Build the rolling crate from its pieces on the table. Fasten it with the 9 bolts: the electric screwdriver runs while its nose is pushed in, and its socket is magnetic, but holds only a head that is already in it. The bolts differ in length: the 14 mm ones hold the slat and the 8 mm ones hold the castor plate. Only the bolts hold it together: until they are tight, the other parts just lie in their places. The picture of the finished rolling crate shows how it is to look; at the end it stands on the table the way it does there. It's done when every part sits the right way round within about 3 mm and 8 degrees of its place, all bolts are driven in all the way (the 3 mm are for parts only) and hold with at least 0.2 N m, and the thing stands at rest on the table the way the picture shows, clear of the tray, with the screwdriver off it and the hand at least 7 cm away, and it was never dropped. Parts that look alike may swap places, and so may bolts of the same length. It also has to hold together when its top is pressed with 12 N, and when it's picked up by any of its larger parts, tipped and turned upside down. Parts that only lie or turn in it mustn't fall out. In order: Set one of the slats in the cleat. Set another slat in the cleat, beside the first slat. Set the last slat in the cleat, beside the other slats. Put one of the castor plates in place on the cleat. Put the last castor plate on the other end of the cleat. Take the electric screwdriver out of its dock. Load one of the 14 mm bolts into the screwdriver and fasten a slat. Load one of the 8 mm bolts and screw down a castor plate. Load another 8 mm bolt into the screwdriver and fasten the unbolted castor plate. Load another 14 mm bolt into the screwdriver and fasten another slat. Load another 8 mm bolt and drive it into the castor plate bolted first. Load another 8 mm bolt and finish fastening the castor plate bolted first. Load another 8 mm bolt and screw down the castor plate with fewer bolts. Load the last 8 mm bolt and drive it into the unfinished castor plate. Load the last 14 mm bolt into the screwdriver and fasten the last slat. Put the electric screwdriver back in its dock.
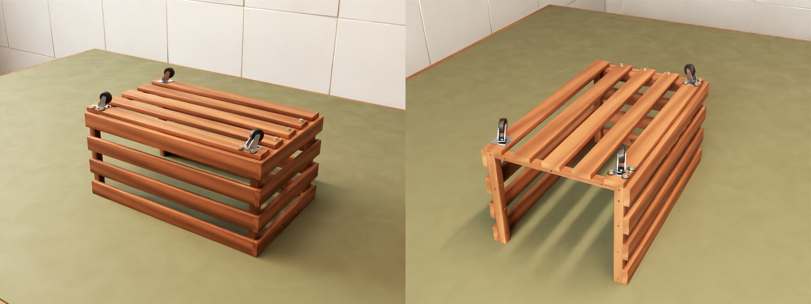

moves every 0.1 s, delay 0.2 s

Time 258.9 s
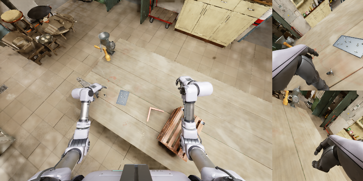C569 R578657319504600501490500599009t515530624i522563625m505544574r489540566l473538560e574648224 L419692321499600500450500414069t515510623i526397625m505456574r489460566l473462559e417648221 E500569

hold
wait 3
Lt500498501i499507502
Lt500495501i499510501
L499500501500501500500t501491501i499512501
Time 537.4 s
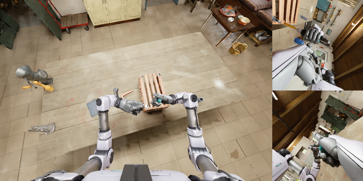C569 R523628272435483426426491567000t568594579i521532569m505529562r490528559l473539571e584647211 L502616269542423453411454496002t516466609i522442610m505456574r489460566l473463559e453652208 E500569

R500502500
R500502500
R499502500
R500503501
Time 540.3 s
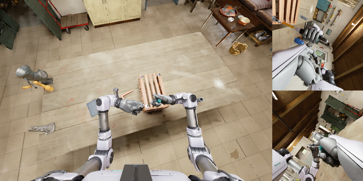C569 R523630272435483426426491567000t568594579i521532568m505529562r490528559l473539571e583647211 L502616269542423453412454496002t516466609i522442610m505456574r489460566l473463559e453652208 E500569

R500500500
hold
hold
hold
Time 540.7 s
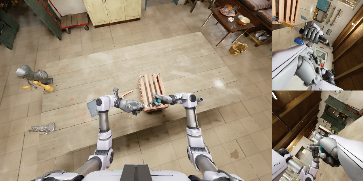C569 R523630272435483426426491567000t568594579i521532568m505529562r490528559l473539571e583647211 L502616269542423453411454496002t516466609i522442610m505456574r489460566l473463559e453652208 E500569

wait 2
R500502500
R500505500
R500508500
R500509500
R501508500
R501508500
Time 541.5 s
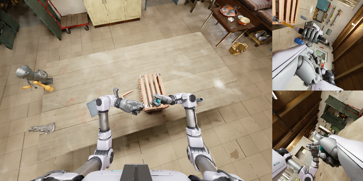C569 R523632272435484426426490567000t569594579i521532568m505529562r490528559l473539571e582647211 L502616269542423453411454496002t516466609i522442610m505456574r489460566l473463559e453652208 E500569

Rl500500496
hold
hold
hold
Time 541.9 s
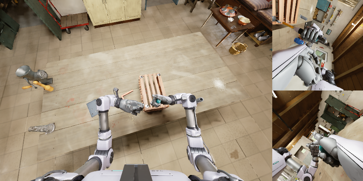C569 R523632272435485426426490567000t569594579i521532568m505529562r490528560l473539571e582648210 L502616269542423453411454496002t516466609i522442610m505456574r489460566l473463559e453652208 E500569

hold
hold
hold
hold
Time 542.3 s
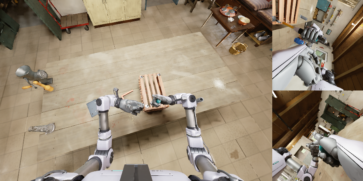C569 R523632272435485426426490567000t569594579i521532568m505529562r490528560l473539571e582647210 L502616269542423453411454496002t516466609i522442610m505456574r489460566l473463559e453652208 E500569

hold
hold
hold
hold
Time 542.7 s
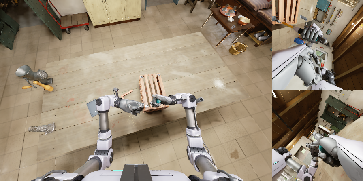C569 R523632272435485426426490567000t569594579i521532568m505529562r490528560l473539571e582647210 L502616269542423453411454496002t516466609i522442610m505456574r489460566l473463559e453652208 E500569

hold
hold
hold
hold
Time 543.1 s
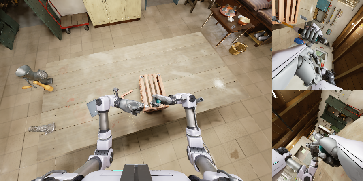C569 R523632272435485426426490567000t569594579i521532568m505529562r490528560l473539571e582648210 L502616269542423453411454496002t516466609i522442610m505456574r489460566l473463559e453652208 E500569

hold
hold
hold
hold
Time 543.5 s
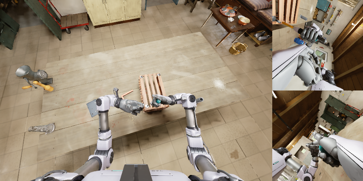C569 R523632272435485426426490567000t569594579i521532568m505529562r490528560l473539571e582648210 L502616269542423453411454496002t516466609i522442610m505456574r489460566l473463559e453652208 E500569

hold
hold
hold
hold
